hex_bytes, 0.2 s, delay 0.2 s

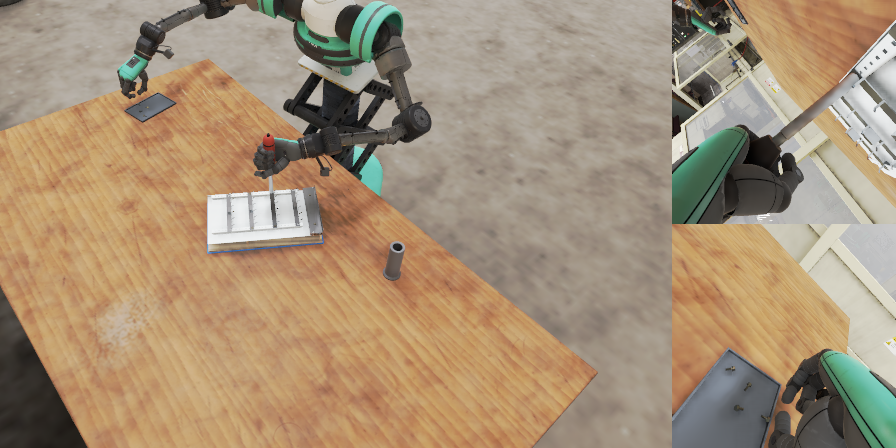R -625 1078 1542, -8 100 -4, -62 -8 -78, 2, tips 17 35 106, 18 59 108, 6 43 74, -10 40 66, -21 39 59. L -159 956 1045, -63 12 -77, 75 -15 -64, 0, tips 35 -64 103, 20 -38 67, 5 -36 68, -9 -32 63, -22 -31 61. Base. Camera 1115, 4 74 67, 100 -6 0

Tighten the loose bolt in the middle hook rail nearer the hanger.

800800800800800800FBC800800800800800800800800800800800800800800800801809805800800800FFF800800800800800800800800800800800800800800800800800800
